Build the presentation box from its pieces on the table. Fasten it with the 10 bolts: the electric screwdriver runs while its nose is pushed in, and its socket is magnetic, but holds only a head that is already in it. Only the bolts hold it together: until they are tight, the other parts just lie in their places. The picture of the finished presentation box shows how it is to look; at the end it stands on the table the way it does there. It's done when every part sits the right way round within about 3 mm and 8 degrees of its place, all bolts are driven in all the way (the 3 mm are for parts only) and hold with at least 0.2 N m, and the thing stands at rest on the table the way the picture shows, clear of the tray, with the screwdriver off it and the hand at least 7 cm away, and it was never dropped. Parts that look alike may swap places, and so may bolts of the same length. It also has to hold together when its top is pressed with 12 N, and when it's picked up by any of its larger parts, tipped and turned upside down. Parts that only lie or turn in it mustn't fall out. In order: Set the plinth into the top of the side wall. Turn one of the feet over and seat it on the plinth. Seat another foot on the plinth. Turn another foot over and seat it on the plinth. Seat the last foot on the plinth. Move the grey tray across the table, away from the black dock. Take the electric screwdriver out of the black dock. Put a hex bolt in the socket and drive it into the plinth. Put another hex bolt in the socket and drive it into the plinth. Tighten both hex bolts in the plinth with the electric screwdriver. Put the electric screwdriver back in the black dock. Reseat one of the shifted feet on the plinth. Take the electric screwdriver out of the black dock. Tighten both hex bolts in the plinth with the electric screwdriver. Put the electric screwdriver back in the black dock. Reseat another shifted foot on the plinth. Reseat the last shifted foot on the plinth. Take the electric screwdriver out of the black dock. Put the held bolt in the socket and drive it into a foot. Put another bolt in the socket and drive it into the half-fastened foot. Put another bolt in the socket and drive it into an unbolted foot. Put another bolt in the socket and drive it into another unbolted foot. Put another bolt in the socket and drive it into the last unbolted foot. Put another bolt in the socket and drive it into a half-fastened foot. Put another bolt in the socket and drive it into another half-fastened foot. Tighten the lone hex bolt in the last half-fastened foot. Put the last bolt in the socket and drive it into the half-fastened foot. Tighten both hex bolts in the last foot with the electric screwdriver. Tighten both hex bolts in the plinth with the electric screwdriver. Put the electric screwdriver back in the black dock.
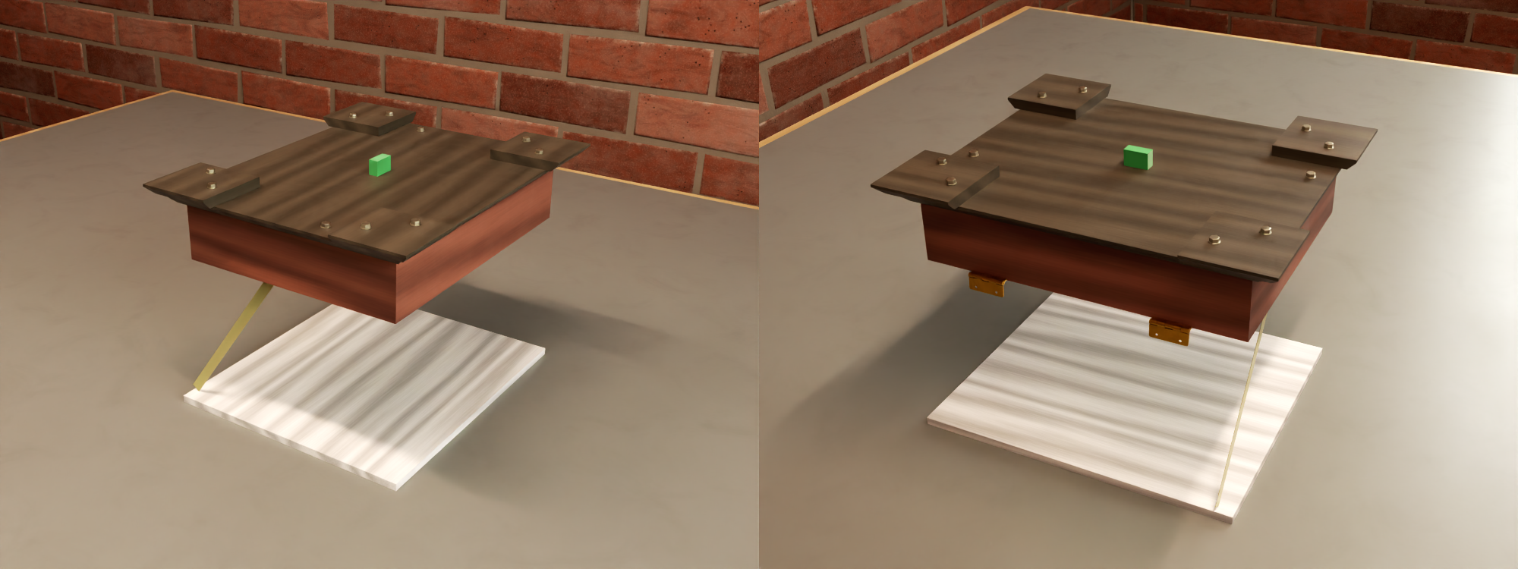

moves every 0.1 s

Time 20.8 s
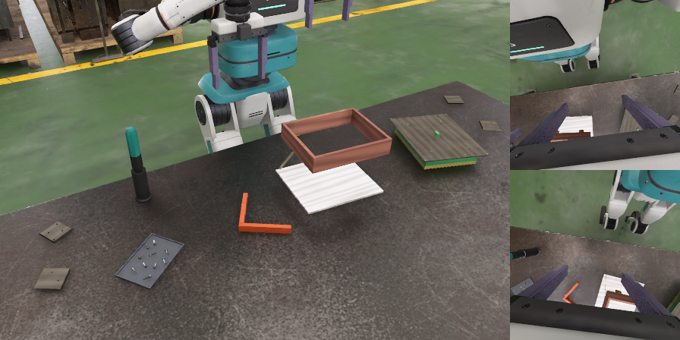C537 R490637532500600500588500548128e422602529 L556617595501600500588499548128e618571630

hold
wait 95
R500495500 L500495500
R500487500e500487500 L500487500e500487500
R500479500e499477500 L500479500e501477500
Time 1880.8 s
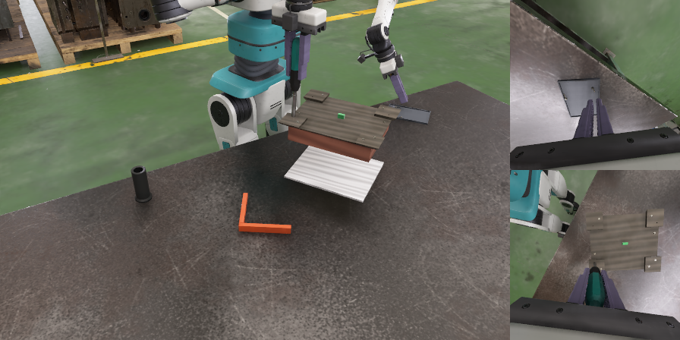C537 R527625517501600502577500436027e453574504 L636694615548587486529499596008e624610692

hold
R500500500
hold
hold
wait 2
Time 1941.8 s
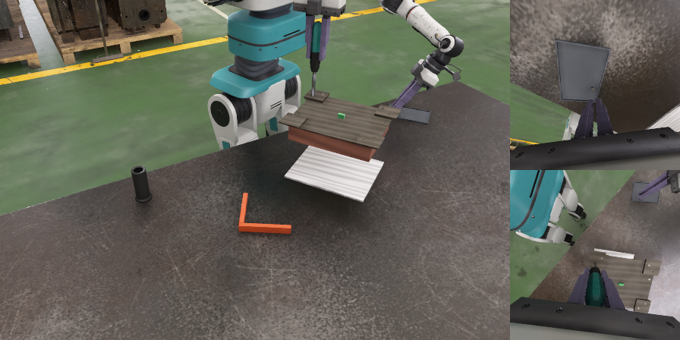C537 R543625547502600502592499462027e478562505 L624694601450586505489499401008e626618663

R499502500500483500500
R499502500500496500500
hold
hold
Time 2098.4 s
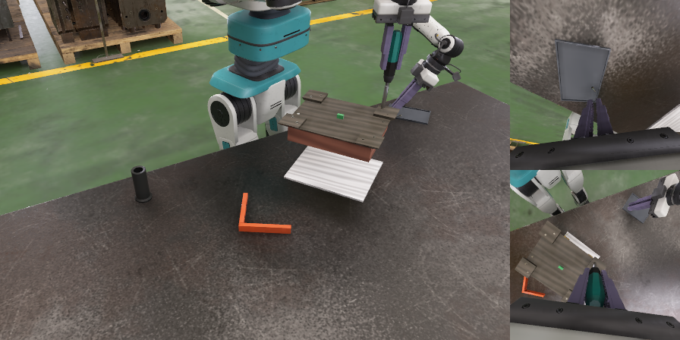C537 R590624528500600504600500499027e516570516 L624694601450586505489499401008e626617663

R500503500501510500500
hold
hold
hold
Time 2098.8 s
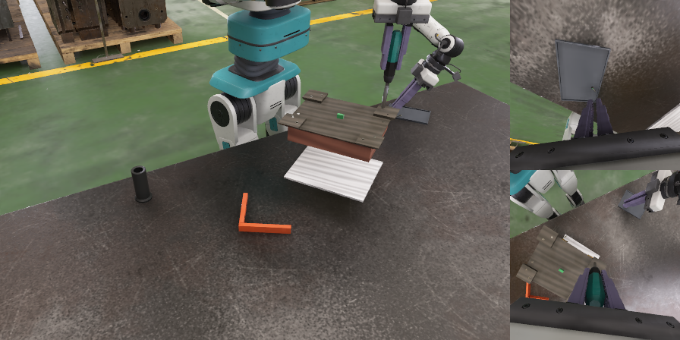C537 R590624528501600504600500494027e516570516 L624694601450586505489499401008e626617663

hold
R499502501
R500500501
R500499501
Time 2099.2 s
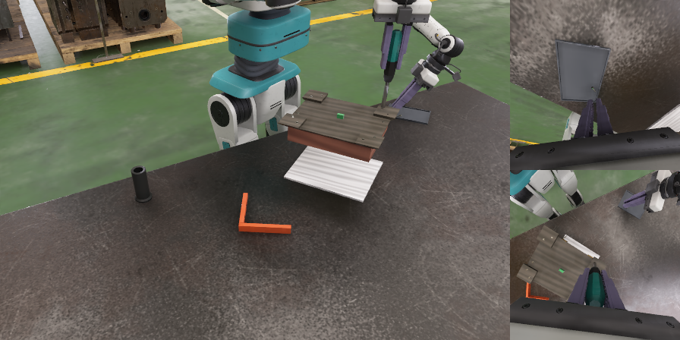C537 R590624528500600504600500494027e516570516 L624694601450586505489499401008e626617663

R499499501
hold
hold
hold
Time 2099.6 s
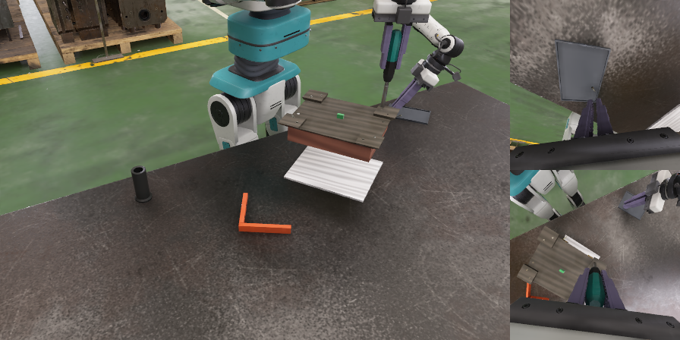C537 R590624528500600505600500494027e516570516 L624694601450586505489499401008e626617663

hold
hold
hold
hold
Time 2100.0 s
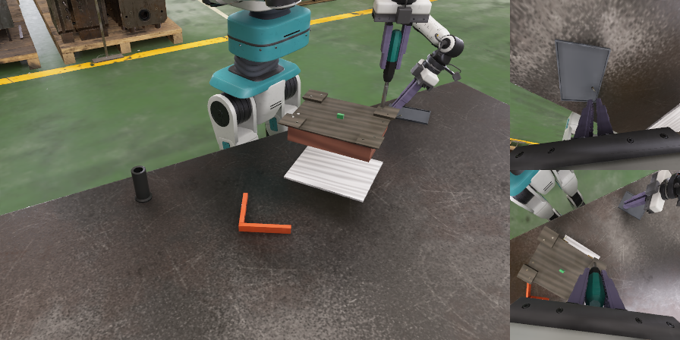C537 R590624528500600505600500494027e516570516 L624694601450586505489499401008e626617663

hold
hold
R501501500
R501502499499501500500
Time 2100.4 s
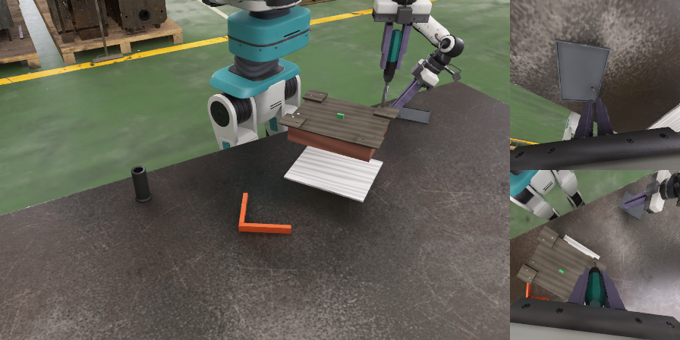C537 R590624528500600505600500494027e516570516 L624694601450586505489499401008e626617663

R499502499499507500500
R498503499500513500500
R498503498500516500500
R498503498500517501500
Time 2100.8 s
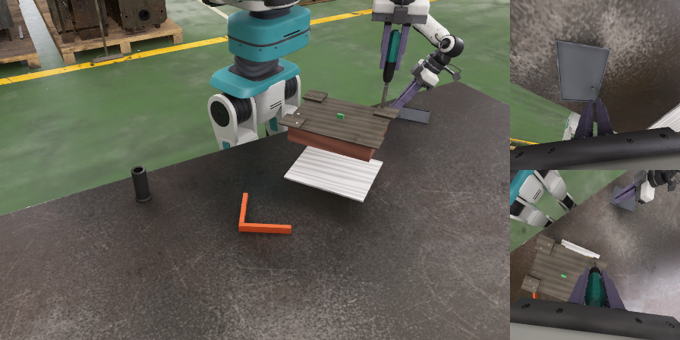C537 R590624528502600504597499475027e515570516 L624694601450586505489499401008e626617663

R500502498500516501500
R501502498500516501500
R501501500500516500500
R501500501499516500500
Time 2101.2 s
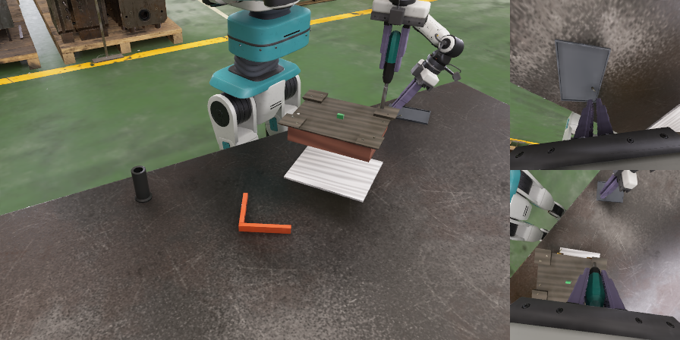C537 R590625527502600504588500452027e515570516 L624694601450586505489499401008e626617663

R500500502500516500500
R500501501500516499500
R499501500500516499500
R499501500501516500500
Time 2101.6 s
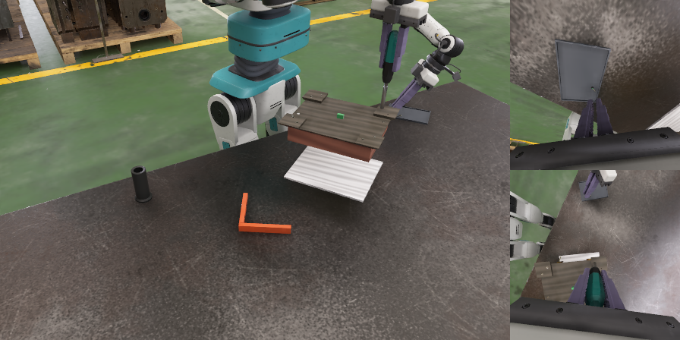C537 R589625527503600502573499432027e514569515 L624694601450586505489499401008e626617663

R500501499501515500500
R500501499500515500500
R501500499500516500500
R501500499500516500500
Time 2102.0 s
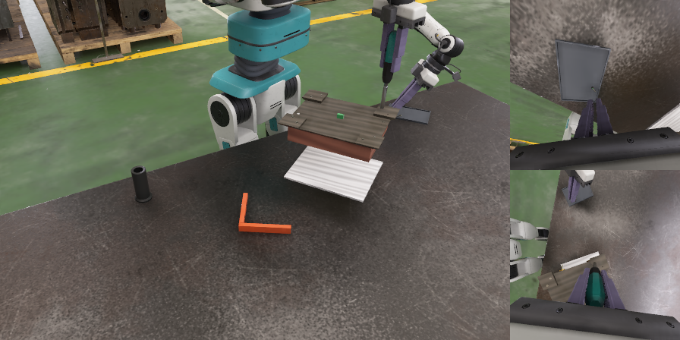C537 R589625527503600503555500416027e514569515 L624694601450586505489499401008e626617663

R501500500500516500500
R500500500500515500500
R500500501500515500500
R500500501500516500500
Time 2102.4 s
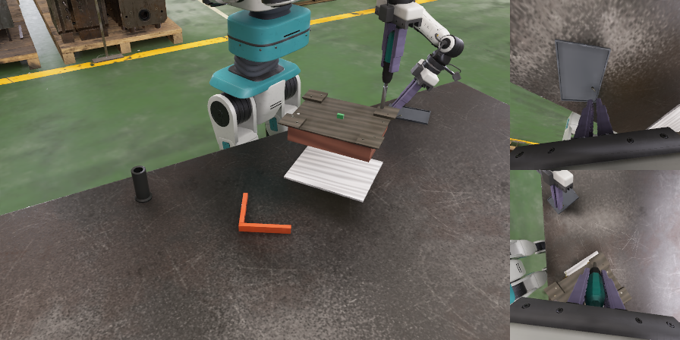C537 R589625527504600501533500405027e513568515 L624694601450586505489499401008e626617663

R500501500500519500500
R500501500500519500500
R500501500500512500500
hold
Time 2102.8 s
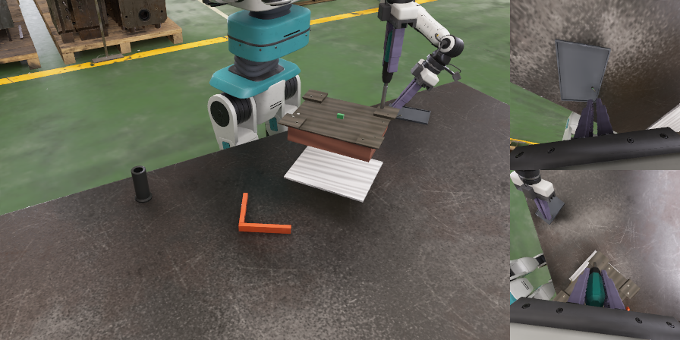C537 R589625527504600500511500401027e513568515 L624694601450586505489499401008e626617663

hold
hold
hold
R500501500500494500500
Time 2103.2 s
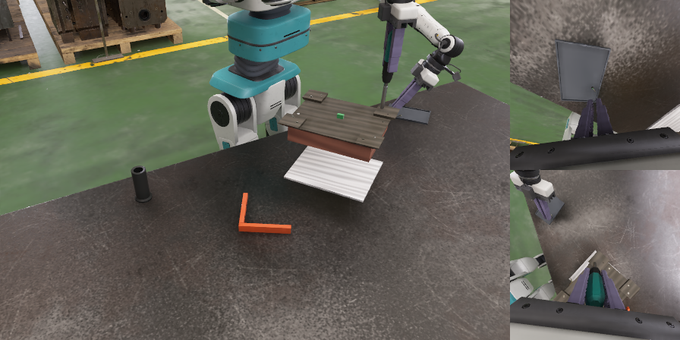C537 R589625527504600500513500401027e513568515 L624694601450586505489499401008e626617663

R500501501500484500500
R500501501500476500500
R500502500501473500500
R500502500501472500500
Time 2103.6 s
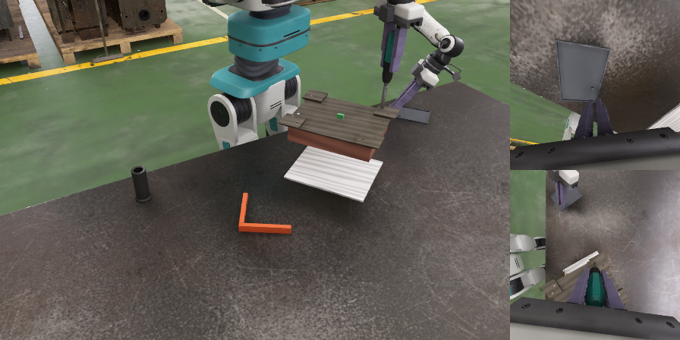C537 R589625527504600502547500412027e514569515 L624694601450586505489499401008e626617663

R499502500501472500500
R499502501500472500500
R500501501500473500500
R501501501500473501500
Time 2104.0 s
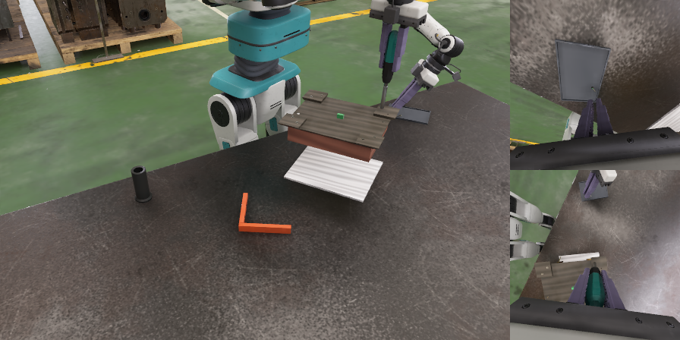C537 R589625527503600503579499438027e514570515 L624694601450586505489499401008e626617663

R501502501501472501500
R500502501501472500500
R499502501501472500500
R500502501501478500500
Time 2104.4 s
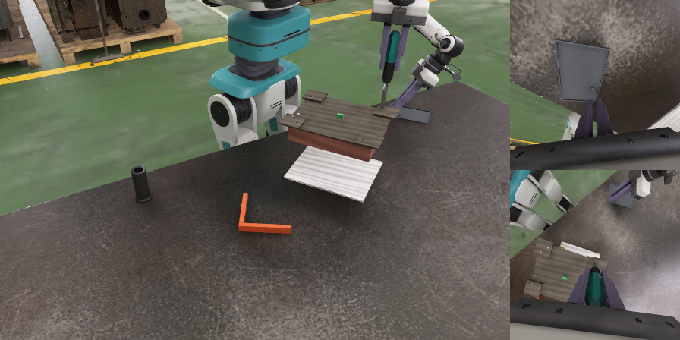C537 R589625527501600504597500475027e515571516 L624694601450586505489499401008e626617663

R500502501501489500500
hold
hold
hold
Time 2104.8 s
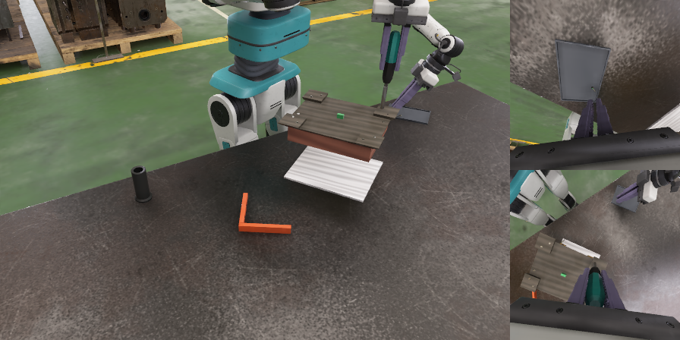C537 R589625528501600504598500480027e515571516 L624694601450586505489499401008e626617663

hold
R500500501
R500499501
R500498500
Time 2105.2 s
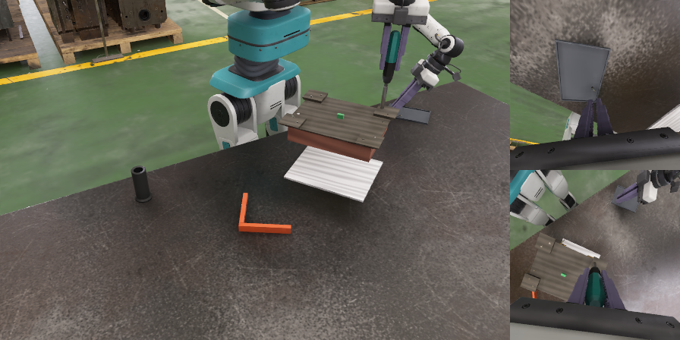C537 R589625527501600504598500480027e515571516 L624694601450586505489499401008e626617663

R500496500
R500496500500500500500
hold
hold
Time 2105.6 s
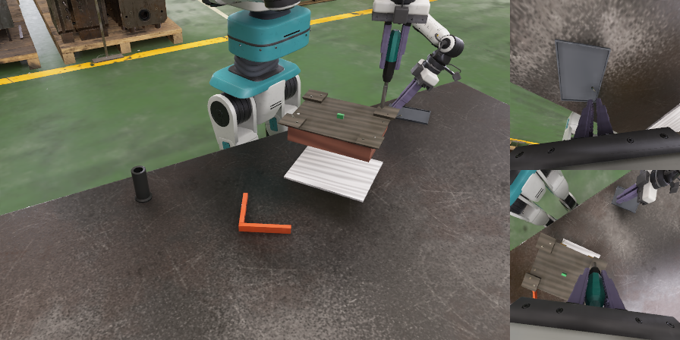C537 R589624528501600504598500480027e515571516 L624694601450586505489499401008e626617663

R501500500
R501500500
hold
hold
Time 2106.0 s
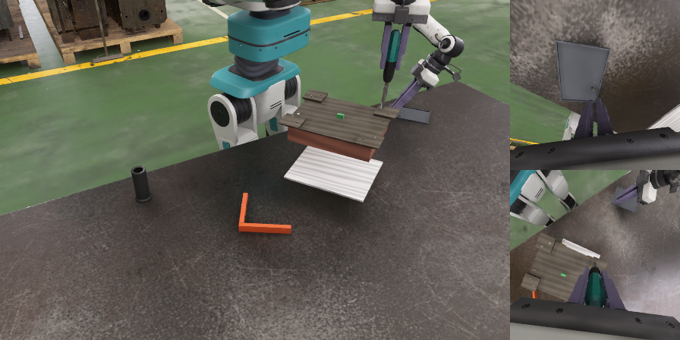C537 R590624527501600504598500480027e515571516 L624694601450586505489499401008e626617663

hold
R499500501
R498501501500498500500
R498502500500492500500
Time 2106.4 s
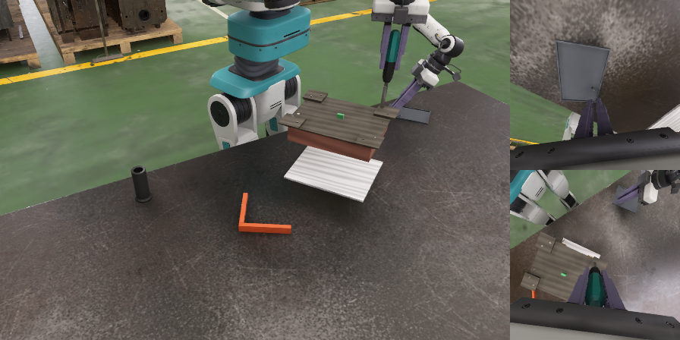C537 R589624528501600504599499483027e515571516 L624694601450586505489499401008e626617663

R499502499501487500500
R500500499501485501500
R500500500500484501500
R500500501500484501500e502497502
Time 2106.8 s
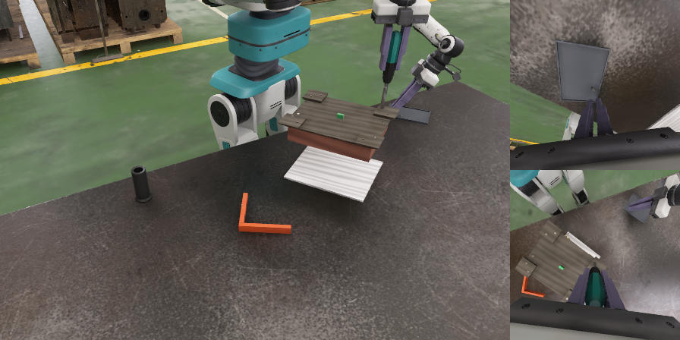C537 R589625527500600504600500507027e516571516 L624694601450586505489499401008e626617663

R500500501500484500500
R500500501500484500500
R499500501500485500500
R499500500500485500500
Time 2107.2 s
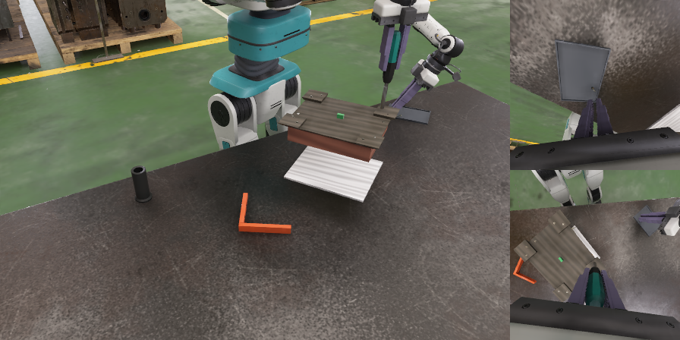C537 R589625528499600503595500530027e516571516 L624694601450586505489499401008e626617663

R498500499501484501500
R499500499501484501500
R500500499500485501500
R500500500500485501500
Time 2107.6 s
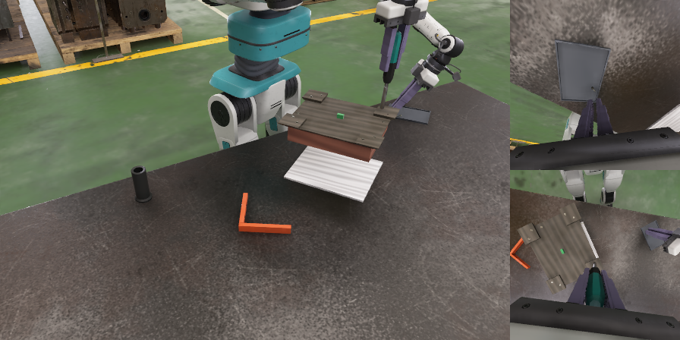C537 R589625527498600504585500552027e517571517 L624694601450586505489499401008e626617663

R500500500500484500500
R499500501500484500500
R499500501500485500500
R499501501500485501500
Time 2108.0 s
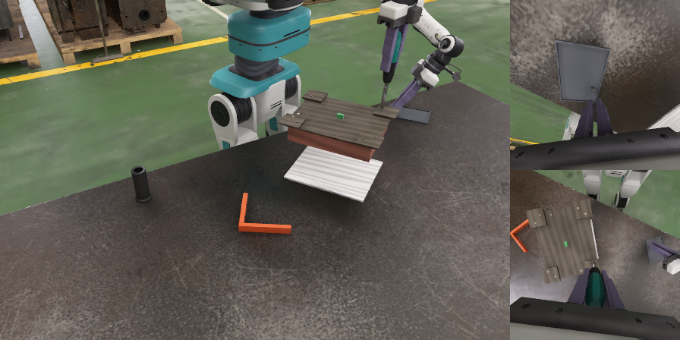C537 R589625528498600503570500571027e517571517 L624694601450586505489499401008e626617663

R499501500500484501500
R499501500500484501500
R499501500500484501500
R499501500500481501500
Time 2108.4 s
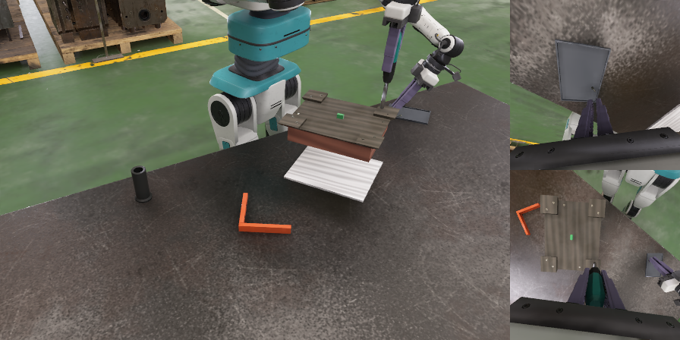C537 R589625528497600502549500587027e518571517 L624694601450586505489499401008e626617663

R499501500500481501500
R499501500501489501500
hold
hold
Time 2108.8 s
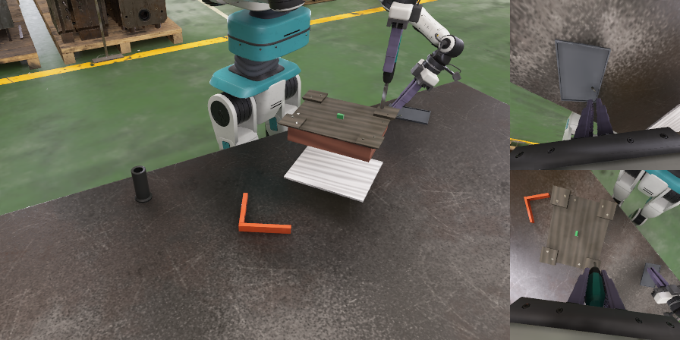C537 R589625528496600501536500593027e518572517 L624694601450586505489499401008e626617663

R499501500500500501500
hold
R500502500500506501500
R500502500500518501500
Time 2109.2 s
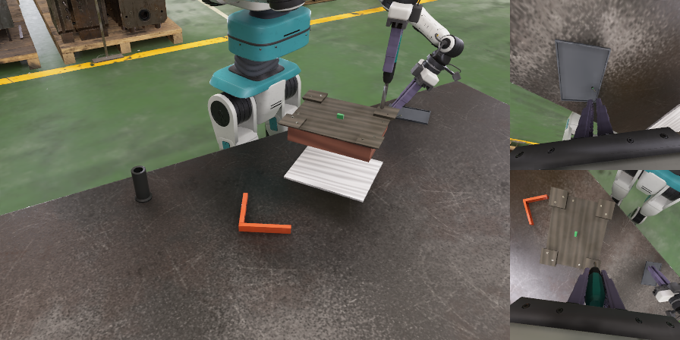C537 R589625528496600501543500590027e518572517 L624694601450586505489499401008e626617663

R500501500500526500500
R499501500501528500500
R499501500501528500500
R500501500500528501500
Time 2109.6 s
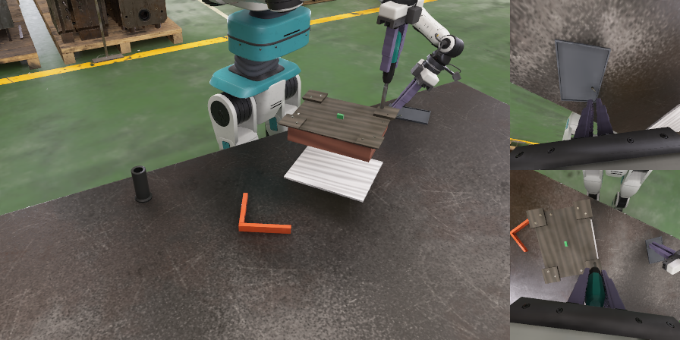C537 R589625528498600503575499566027e517572517 L624694601450586505489499401008e626617663

R500501500500528501500
R500502500500528501500
R500502499500528501500
R500502500500528501500
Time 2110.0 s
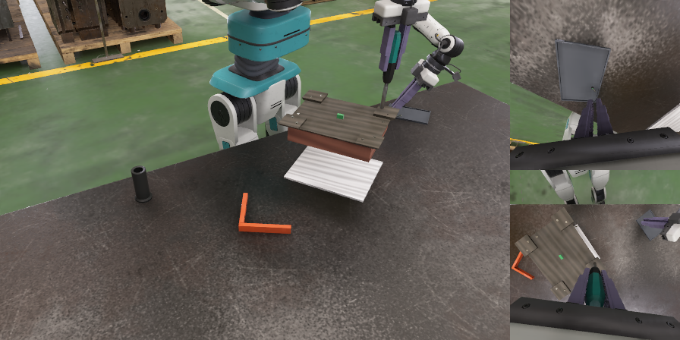C537 R589625528499600504596500530027e517571516 L624694601450586505489499401008e626617663

R500502500500528500500
R499501500500528500500
R499501500501522500500
R500501500501511501500
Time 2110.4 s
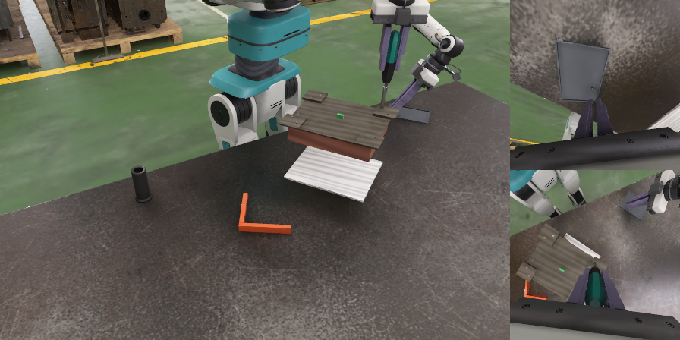C537 R589625527501600504600499496027e515571515 L624694601450586505489499401008e626617663

hold
hold
hold
hold
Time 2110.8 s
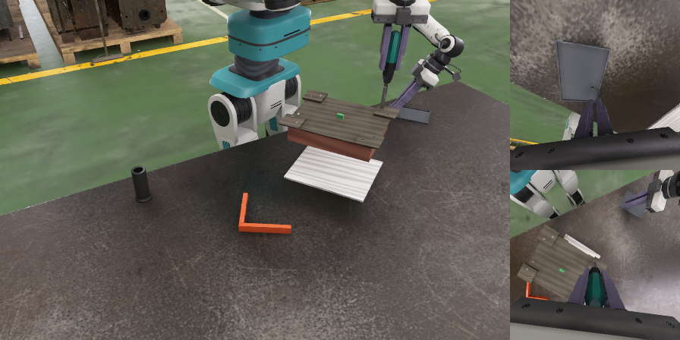C537 R589625527500600504600500495027e515571516 L624694601450586505489499401008e626617663

hold
R500499500
R499498500
R499496501
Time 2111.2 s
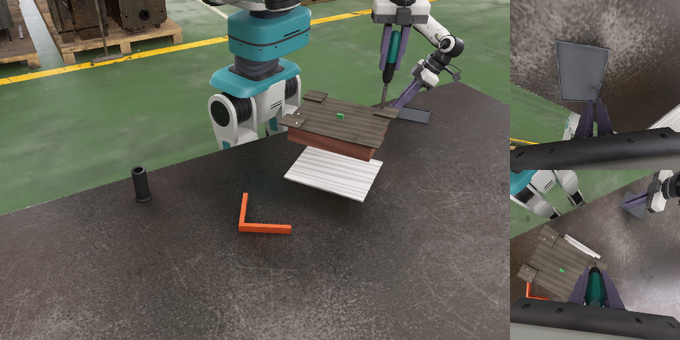C537 R589625527500600504600500495027e515571516 L624694601450586505489499401008e626617663

hold
R500496500
hold
R501499499
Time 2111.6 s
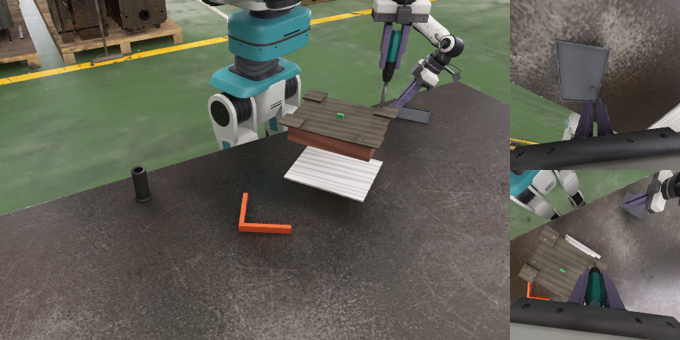C537 R589624527500600505600501494027e516571516 L624694601450586505489499401008e626617663

hold
hold
hold
hold
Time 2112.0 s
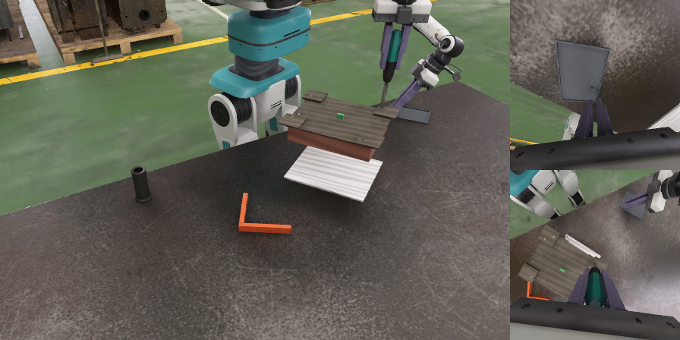C537 R589624527500600505600501494027e516571516 L624694601450586505489499401008e626617663

hold
R500500500
R500501499
R501502499500503500500
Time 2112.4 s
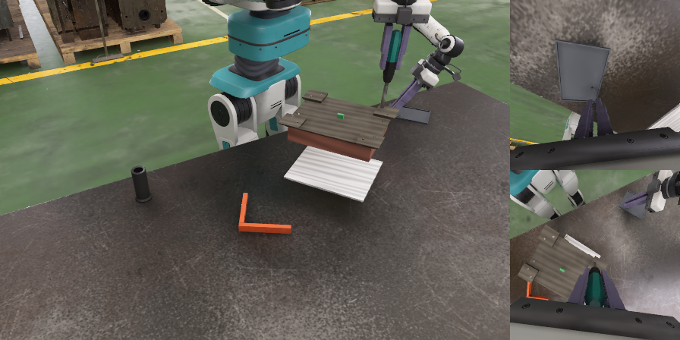C537 R589624527500600505600500494027e516571516 L624694601450586505489499401008e626617663

R501502499499509500500
R502503500499514500500
R502503500500516499500e498497499
R501502501500516499500
